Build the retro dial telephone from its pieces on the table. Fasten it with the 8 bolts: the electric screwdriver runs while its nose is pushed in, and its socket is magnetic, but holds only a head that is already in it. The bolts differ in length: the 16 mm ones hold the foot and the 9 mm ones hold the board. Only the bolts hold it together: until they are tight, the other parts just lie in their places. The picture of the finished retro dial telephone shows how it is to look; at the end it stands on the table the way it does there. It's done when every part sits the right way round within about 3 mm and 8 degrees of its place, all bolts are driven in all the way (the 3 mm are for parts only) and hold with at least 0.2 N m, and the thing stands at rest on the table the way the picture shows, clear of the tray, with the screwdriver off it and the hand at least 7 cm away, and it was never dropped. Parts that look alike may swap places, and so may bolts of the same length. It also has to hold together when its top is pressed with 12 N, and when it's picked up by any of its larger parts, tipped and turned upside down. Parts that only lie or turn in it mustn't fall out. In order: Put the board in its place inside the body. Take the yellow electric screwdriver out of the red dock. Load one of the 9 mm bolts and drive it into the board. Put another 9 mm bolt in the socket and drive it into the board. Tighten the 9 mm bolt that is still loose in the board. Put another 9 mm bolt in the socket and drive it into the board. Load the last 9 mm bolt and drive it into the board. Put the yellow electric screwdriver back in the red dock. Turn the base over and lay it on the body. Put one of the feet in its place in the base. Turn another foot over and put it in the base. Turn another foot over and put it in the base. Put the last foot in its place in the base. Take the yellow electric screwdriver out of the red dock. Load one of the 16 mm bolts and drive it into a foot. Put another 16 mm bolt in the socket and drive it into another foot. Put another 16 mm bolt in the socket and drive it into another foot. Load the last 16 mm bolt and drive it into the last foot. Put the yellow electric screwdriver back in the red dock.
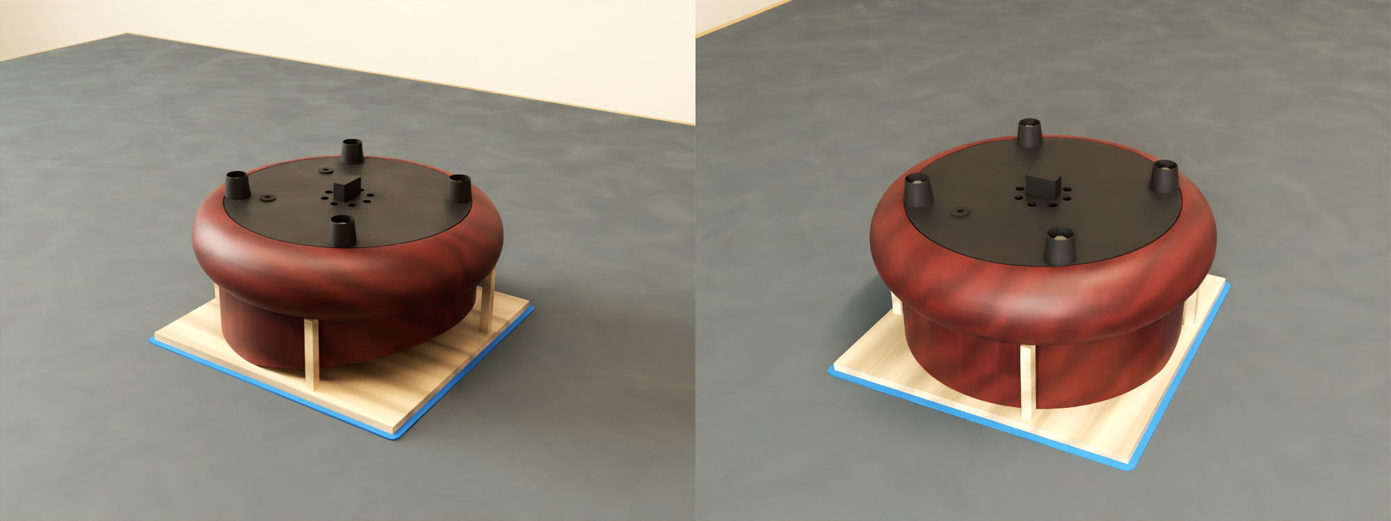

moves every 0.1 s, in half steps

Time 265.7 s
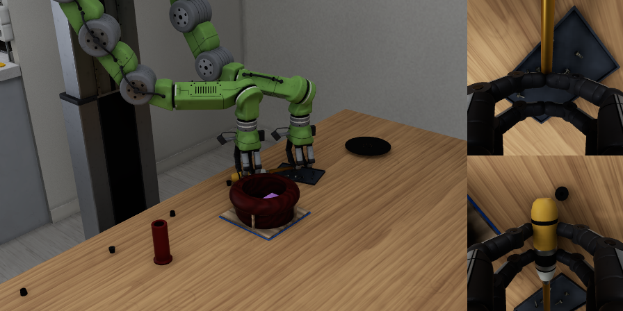C525 R504703659498600498472501596022t518481645i518519645m482519645r482481645e429628658 L545706670500600500474500596000t518507630i518494630m482494629r482506629e481632713

Ri499460476m499460476r499540477 Lt500494496i500508495m500508495r500492495
Ri499460476m499460476r499540477 L496500500t500498499i500503499m500502499r500498499
Ri499460476m499460476r499540477 L497500501t500501500i500499500m500499500r500501500
Ri499460476m499460476r499540477 Lt500502500i500498500
R500494500i499460476m499460476r499539477 Lt500502500m500498500r500502500
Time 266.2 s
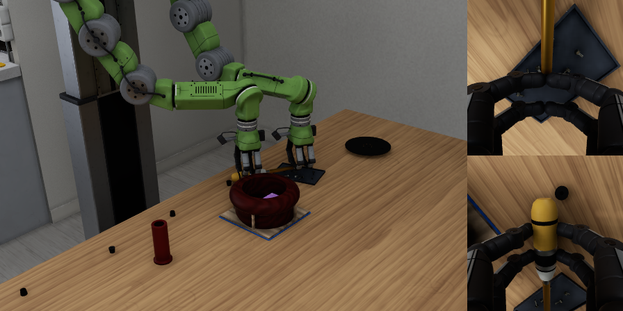C525 R504703659498600498472501596022t518481645i518519645m482519645r482481645e429628658 L545706670500600500474500596000t518508630i518493629m482493629r482507629e481632713

R495496498i499460476m499460476r499539477 Lt500502500i500498500
R488496497i499460476m499460476r499540476
R484496497i499460476m499460476r499539477
R480498496i499460476m499460476r499539477 Li500499500
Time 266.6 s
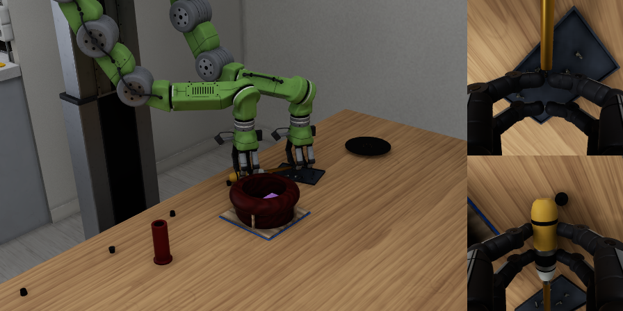C525 R502703658499600499472501596022t518481645i518519645m482519645r482481645e427629658 L545706670500600500474500596003t518510630i518491630m482492629r482508629e481632713

R483498494i499460476m499460476r499539477 Li500499501m500499501r500501501
R485498495i499460476m499460476r499539477
R488496497i499460476m499460476r499539477 Li500499501m500498501r500502501
R490498498i499460476m499460476r499539477
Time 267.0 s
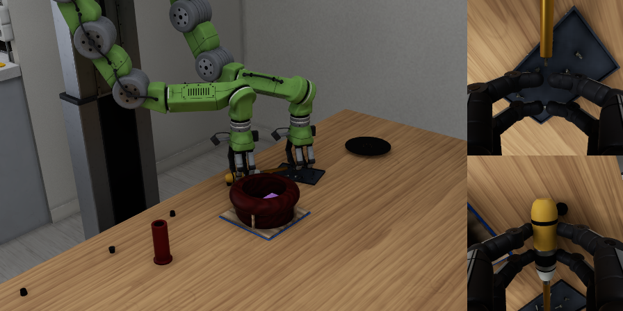C525 R499703657499600499472501596022t518481645i518519645m482519645r482481645e423631658 L545706670500600500474500596004t518510630i518490630m482490630r482509630e481632713

Ri499460476m499460476r499539477
Ri499460476m499460476r499539477
Rt501528486i499460476m499460476r499539477
Ri499460476m499460476r499539477
R497496501i499460476m499460476r499540476
Ri499460476m499460476r499540476
Ri499460476m499460476r499540476
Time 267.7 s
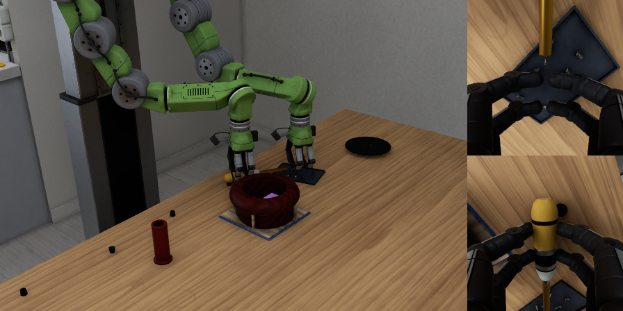C525 R499703657499600499472501596022t519481645i518519645m482519645r482481645e423631658 L545706670500600500474500596004t518510630i518490631m482490630r482510630e481632713

Ri499460476m499460476r499540476
Ri499460476m499460476r499540476
Ri499460476m499460476r499540476
Ri499460476m499460476r499540476
Ri499460476m499460476r499540476
Ri499460476m499460476r499540476
Ri499460476m499460476r499540476
Ri499460476m499460476r499540476
Rt499527486i499460476m499460476r499540476
Ri499460476m499460476r499540476
Ri499460476m499460476r499540476
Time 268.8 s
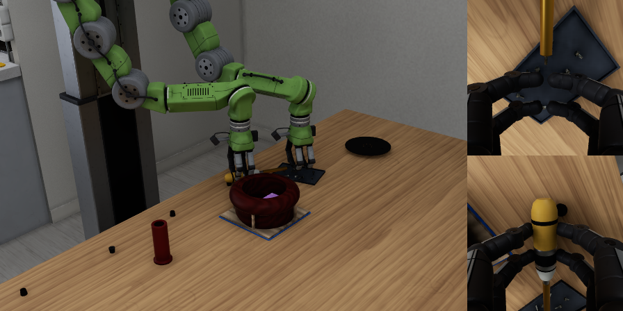C525 R499703657499600499472501596022t518481645i518519645m482519645r482481645e423631658 L545706670500600500474500596004t518510630i518490631m482490630r482510630e481632713

Ri499460476m499460476r499539476
Ri499461476m499460476r499539476
Ri499461476m499460476r499539477
Ri499461476m499460476r499539477
Ri499460476m499460476r499540476
Ri499461476m499460476r499540476
Ri499461476m499460476r499540476
Ri499461476m499460476r499539476
Ri499460476m499460476r499539476
Ri499461476m499460476r499539476
Ri499461476m499460476r499539476
Ri499461476m499460476r499540476
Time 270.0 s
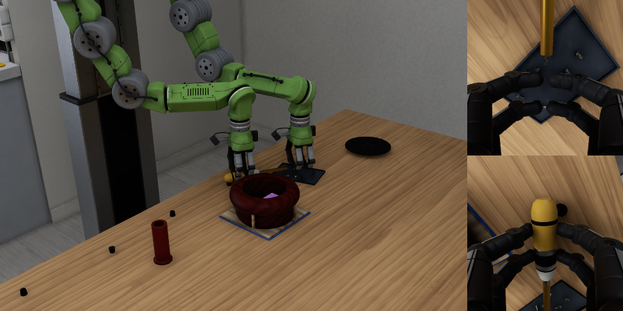C525 R499703657499600499472501596022t518481645i518519645m482519645r482481645e423631658 L545706670500600500474500596004t518510630i518490631m482490630r482510630e481632713

Ri499461476m499460476r499539476
Ri499461476m499460476r499539476
Ri499461476m499460476r499539476
Ri499461476m499460476r499540476
Ri499461476m499460476r499540476
Ri499461476m499460476r499539476
Ri499461476m499460476r499539476
Ri499461476m499460476r499539476
Ri499461476m499460476r499540476
Ri499461476m499460476r499540476
Ri499461476m499460476r499539476
Ri499461476m499460476r499539476
Rt501528486i499461476m499460476r499540476
Ri499461476m499460476r499540476
Ri499460476m499460476r499540476
Ri499460476m499460476r499540476
Ri499460476m499460476r499540476
Ri499460476m499460476r499540476
Ri499460476m499460476r499540476
Ri499460476m499460476r499540476
Ri499460476m499460476r499540476
Ri499460476m499460476r499540476
Ri499460476m499460476r499540476
Ri499460476m499460476r499540476
Rt499527486i499460476m499460476r499540476
Ri499460476m499460476r499540476
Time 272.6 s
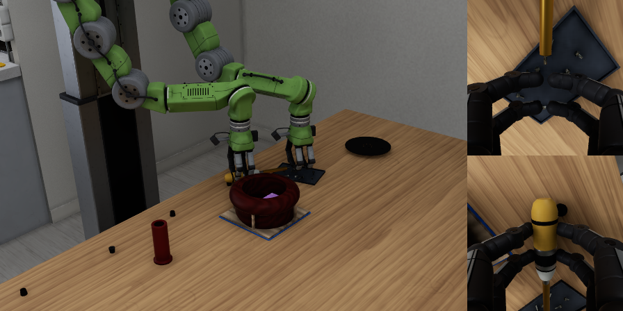C525 R499703657499600499472501596022t519481645i518519645m482519645r482481645e423631658 L545706670500600500474500596004t518510630i518490631m482490630r482510630e481632713

Ri499460476m499460476r499540476
Ri499461476m499460476r499540476
Ri499461476m499460476r499540476
Ri499461476m499460476r499540476
Ri499461476m499460476r499540476
Ri499461476m499460476r499540476
Ri499461476m499460476r499540476
Ri499461476m499460476r499540476
Ri499461476m499460476r499540476
Ri499461476m499460476r499540476
Ri499461476m499460476r499540476
Ri499461476m499460476r499540476
Ri499461476m499460476r499540476
Ri499461476m499460476r499540476
Ri499461476m499460476r499540476
Ri499461476m499460476r499540476
Ri499461476m499460476r499540476
Ri499461476m499460476r499540476
Ri499461476m499460476r499540476
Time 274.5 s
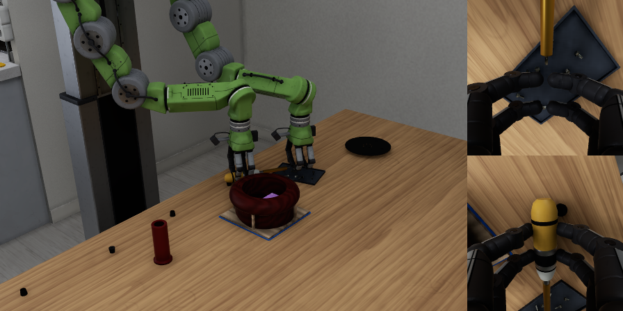C525 R499703657499600499472501596022t518481645i518519645m482519645r482481645e423631658 L545706670500600500474500596004t518510630i518490631m482490630r482510630e481632713

R490492498i499461476m499460476r499540476
R483486494499498497500i499461476m499460476r499540476 Lt500503500i500497500m500497500r500503500
R479480493495494498500i499461476m499460476r499540476 L497496501t500504500i500496500
R480472491491490496500i499461476m499460476r499540476 L497494503501498498500
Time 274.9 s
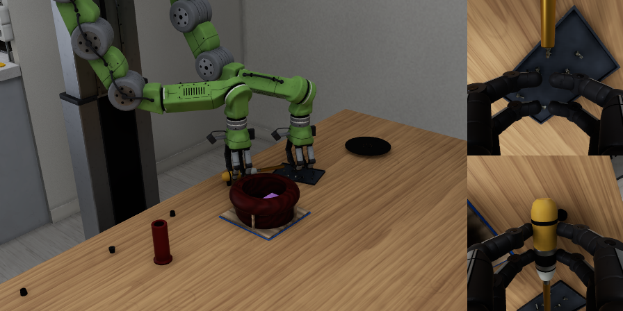C525 R497700656500600497470503595022t518481645i518519645m482519645r482481645e419632658 L545706670500600500474500596008t518512630i518488631m482488630r482512630e481632713

R486466492485482493500i499461476m499460476r499540476 L498490510501490498500
R494464493481478494500t501528486i499461476m499460476r499540476 L497488521501480498500
R503462493478476495500i499461477m499460476r499540477 L497486540503466497500
R508460492476474494500i499461476m499460476r499540476 L496488557505452494500
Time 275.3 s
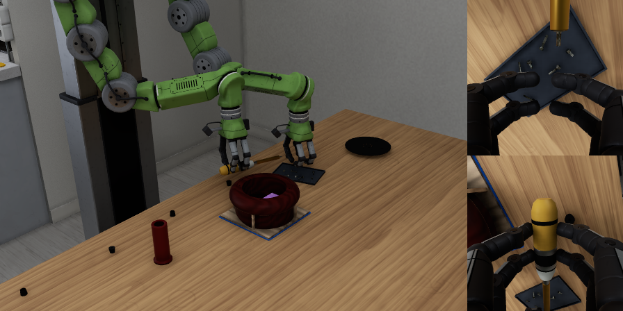C525 R495694654505599486458515589022t519481645i518519645m482519645r482481645e415634659 L545704674501600501463500593011t518514630i518486631m482487631r482513630e478633716

R509460491476474494500i499460476m499460476r499540476 L496494564505444494500
R509464491476474496500i499460476m499460476r499540476 L493500560503446493500
R511466490475474498500i499460476m499460476r499540476 L495502546502460495500
R509466489475476498500i499461476m499460476r499540476 L496500529503476497500
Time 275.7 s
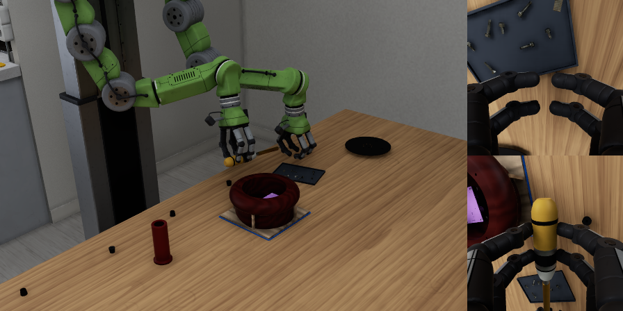C525 R499685651513594468440533573022t519481645i518519645m482519645r482481645e414634661 L544703688505600505428500569012t518514630i518486631m482487631r482513630e473635721

R511464490475476498500i499461476m499460476r499540476 L496500514503488497500
R510464487474476499500i499461476m499460476r499540476
R510464487474476499500i499460476m499460476r499540476 L498498499500500500500
R509466489473478501500i499460476m499460476r499540476 L498498499
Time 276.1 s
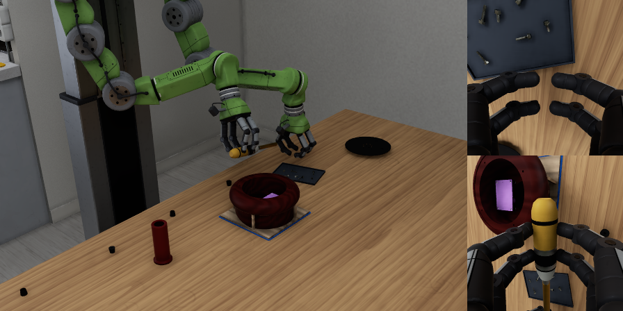C525 R502677648521586453428546552022t519481645i518519645m482519645r482481645e414634662 L544704690505600506424500565012t518514630i518486631m482487631r482513630e472635721

R510466487471478502500i499461476m499460476r499540476
R511466485471478502500t499527486i499461476m499460476r499540476
R512466483472480503500i499461476m499460476r499540476
R512468483472480505500m499460476r499540476
